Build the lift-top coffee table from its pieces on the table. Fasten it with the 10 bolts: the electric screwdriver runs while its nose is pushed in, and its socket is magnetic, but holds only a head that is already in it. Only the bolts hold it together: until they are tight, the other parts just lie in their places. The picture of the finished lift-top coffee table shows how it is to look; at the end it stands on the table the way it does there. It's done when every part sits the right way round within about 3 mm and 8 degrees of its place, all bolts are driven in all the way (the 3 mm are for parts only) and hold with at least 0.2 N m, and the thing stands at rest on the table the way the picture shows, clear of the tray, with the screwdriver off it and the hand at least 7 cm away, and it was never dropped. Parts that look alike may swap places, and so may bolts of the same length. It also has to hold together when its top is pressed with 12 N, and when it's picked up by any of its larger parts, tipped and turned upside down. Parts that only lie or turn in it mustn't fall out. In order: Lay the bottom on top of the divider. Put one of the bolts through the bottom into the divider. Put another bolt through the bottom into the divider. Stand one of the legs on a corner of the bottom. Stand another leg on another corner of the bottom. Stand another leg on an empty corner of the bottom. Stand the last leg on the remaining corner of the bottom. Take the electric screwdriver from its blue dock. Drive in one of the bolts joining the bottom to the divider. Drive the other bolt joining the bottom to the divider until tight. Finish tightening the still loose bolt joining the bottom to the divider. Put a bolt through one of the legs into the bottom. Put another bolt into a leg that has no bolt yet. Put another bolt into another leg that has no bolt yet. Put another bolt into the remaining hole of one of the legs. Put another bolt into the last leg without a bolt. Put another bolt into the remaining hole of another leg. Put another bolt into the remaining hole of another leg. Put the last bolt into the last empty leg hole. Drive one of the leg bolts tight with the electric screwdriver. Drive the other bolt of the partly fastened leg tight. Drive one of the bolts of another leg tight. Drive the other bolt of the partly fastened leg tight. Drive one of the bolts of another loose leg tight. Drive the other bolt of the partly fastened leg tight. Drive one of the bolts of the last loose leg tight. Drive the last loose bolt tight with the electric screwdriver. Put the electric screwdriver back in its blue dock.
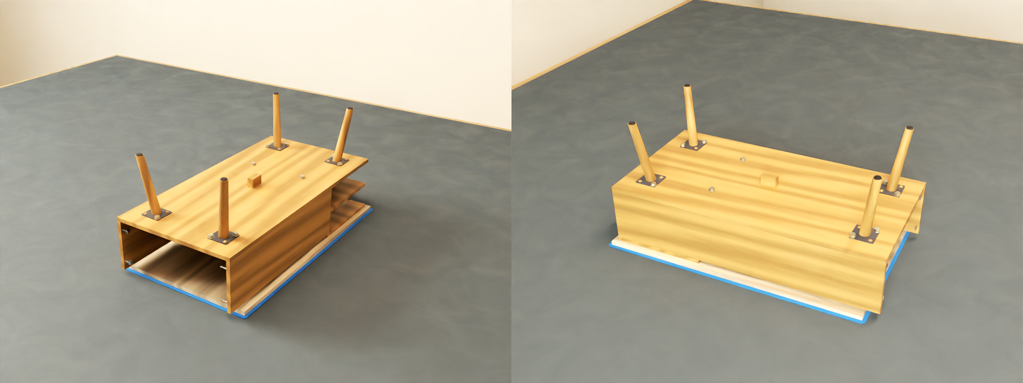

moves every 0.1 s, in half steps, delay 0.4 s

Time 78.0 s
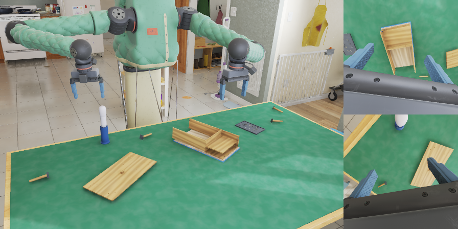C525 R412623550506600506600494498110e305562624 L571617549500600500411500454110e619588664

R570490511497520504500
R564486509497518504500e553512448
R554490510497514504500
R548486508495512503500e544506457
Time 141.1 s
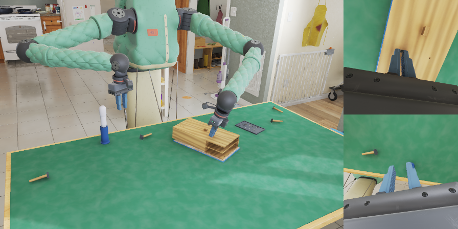C525 R443640560500600500437501422024e324582604 L552673561479595523557493582006e616585660

hold
hold
hold
hold
hold
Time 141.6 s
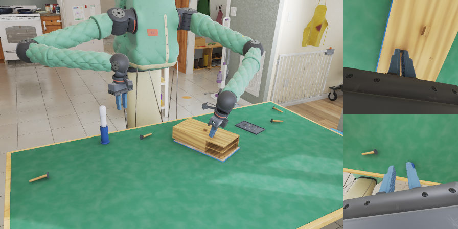C525 R443640560500600500437501422024e324582604 L552673560479595523557493582006e616585659

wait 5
L502498504
hold
hold
L500498504
L500500504
L501500502
hold
L499498503
hold
L500498504
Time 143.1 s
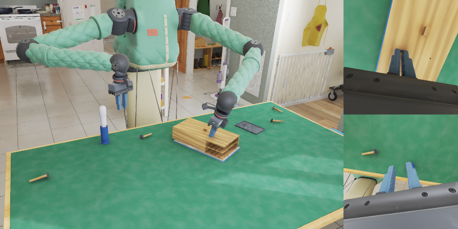C525 R443640560500600500437501422024e324582604 L552674561479595523557494582006e616586660

hold
L502498504
L501498502
hold
hold
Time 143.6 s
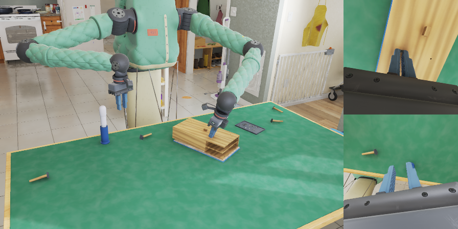C525 R443640560500600501437501422024e324582604 L552674561479595523557493582006e616586660

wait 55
L502498504
hold
hold
L502498504500500500514
L502498504500500500511
hold
hold
L501496502
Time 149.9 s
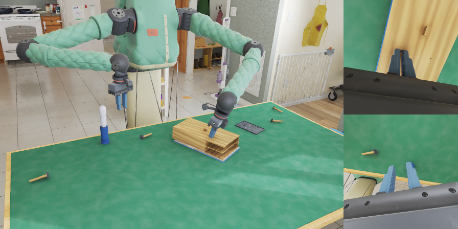C525 R443640560500600500437501422024e324582604 L552674560479595523557494582006e616586660

L503494501
L504488500e487496486
L508482498
L515476499498498496500
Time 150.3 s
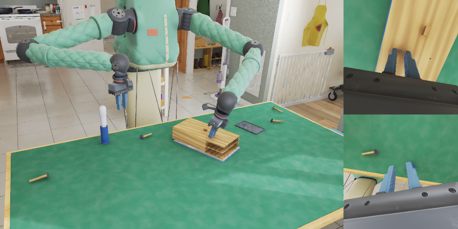C525 R443640560500600500437501422024e324582604 L552674561479595523557494582017e616586660

L525474506498498492500
L533474513498496486500
L545480525496494478500
L557488539494490469500e521464512
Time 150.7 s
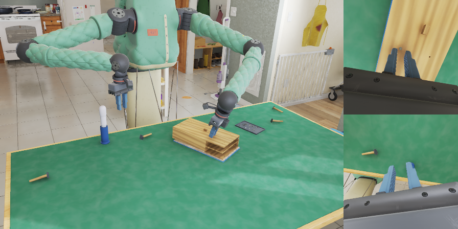C525 R443640560500600501437501422024e324582604 L553672560479595523557494582017e616584659

L570494553493488461500
L577500563491488458503
L583504571490488456500e533466531
L584508577488488457496
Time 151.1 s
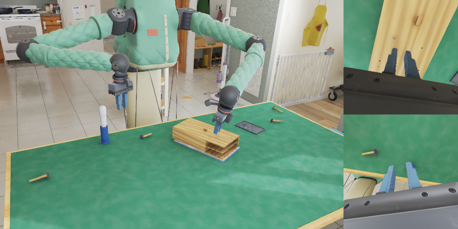C525 R443640560500600501437501422024e324582604 L560668562488597520554489583017e620579662

L583512580486488458500
L580514579487488460500e524482531
L579518582487488460500
L578518580485488459500
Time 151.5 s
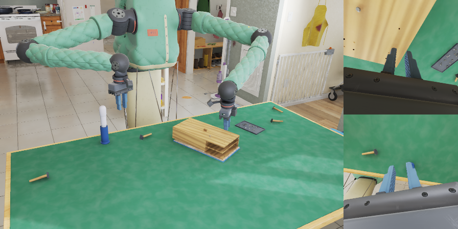C525 R443640561500600500437501422024e324582604 L575668575515598514542481589020e629569669

L577522578485490460500
L576518575484490461500e516504524
L575520577482490462503
L573522578482492462500
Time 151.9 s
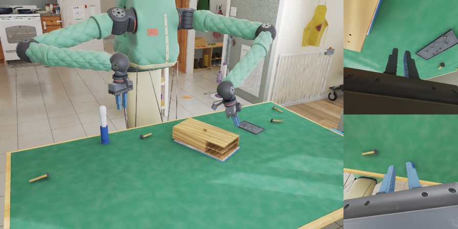C525 R443640560500600500437501422024e324581604 L594672593546588506526480595014e638564681

L570524577482492462500
L561528571483494464495e503528510
L554528563484494466500
L544524550485496474500
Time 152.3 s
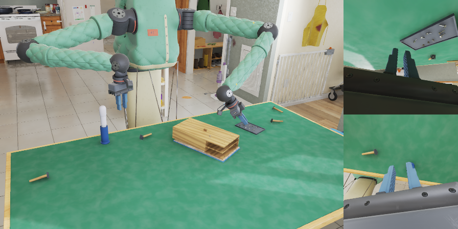C525 R443640560500600501437501422024e324582604 L608677607566575501515486598014e641564687

L533524535490498483500
L521518521495498489500e501536511
L511512513e502540513
L506508508499500498500
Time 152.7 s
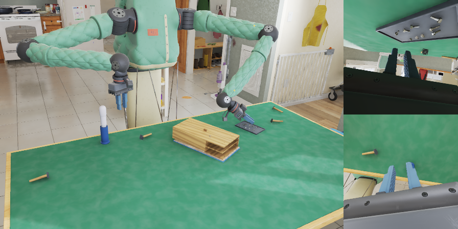C525 R443639561500600500437501422024e324581604 L622682621583555496508495600012e644569692

hold
hold
hold
hold
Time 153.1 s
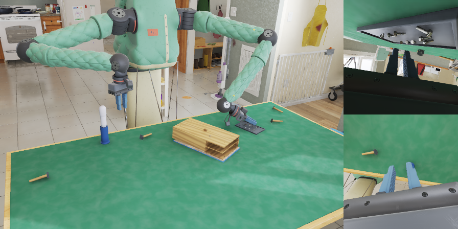C525 R443640560500600500437501422024e324582604 L627687627588547495506500600012e645575696

hold
hold
hold
hold
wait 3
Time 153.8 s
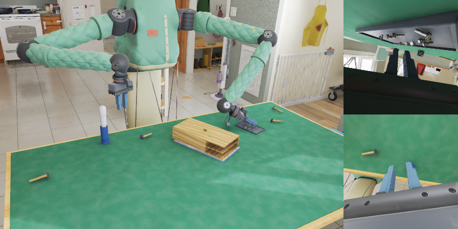C525 R443640560500600500437501422024e324582604 L627687627588547494506500600012e645576696

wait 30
L504500503
L505502502
L509506500
L508508498
L508510498
L508510498
L504508500
L501506502
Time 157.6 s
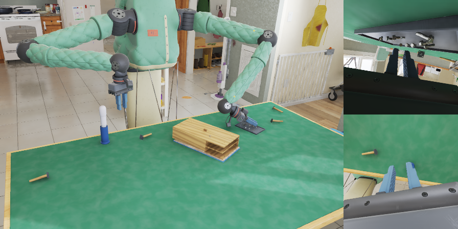C525 R443640560500600500437501422024e324582604 L628689626588547494506500600012e645576696

hold
L501500502
hold
L501500502500498500488
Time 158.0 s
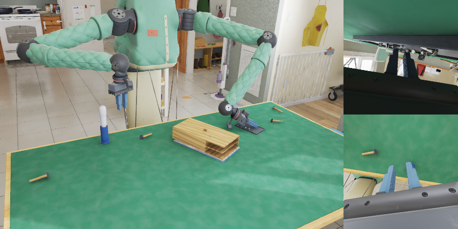C525 R443640560500600501437501422024e324582604 L629691626588547494506500600012e645578696

hold
L501500502500500500500
hold
hold
hold
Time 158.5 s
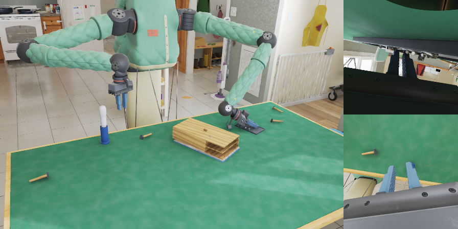C525 R443640560500600500437501422024e324582604 L629691626588547495505500600006e644578696

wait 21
L501494502
L499488503499500503500
L495476498499500507500
L488464493501500515500
L474454479502500528500
L460450468503500539500
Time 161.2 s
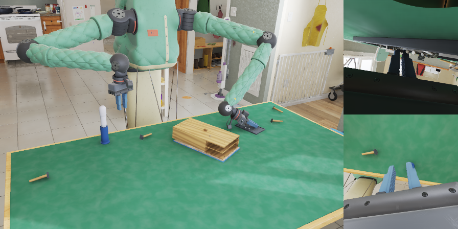C525 R443640560500600501437501422024e324582604 L629690626588547495506500600006e645578696

L446452453504500549500
L432458442504500558500
L423462437504500560500e497486495
L419464437504500558500
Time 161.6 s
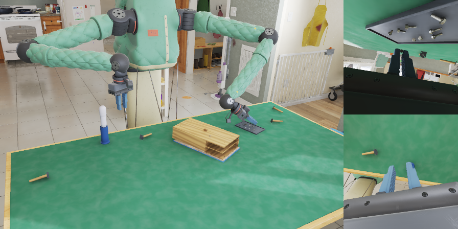C525 R443640561500600500437501422024e324582604 L625683622580559495506500600006e647573699

L413468435504500558500
L414478437503498556500
L415480434504498554500e481520465
Re512516492 L412482431504500554500
